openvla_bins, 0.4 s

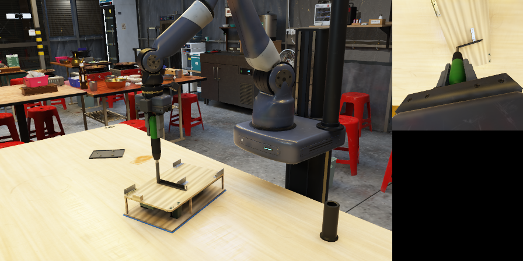R -128 7 1130, 3 96 29, 84 14 -53, 30. Base. Camera 1332, -3 -96 -29

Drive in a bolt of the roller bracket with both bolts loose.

136 116 111 127 101 121 0 128 128 128
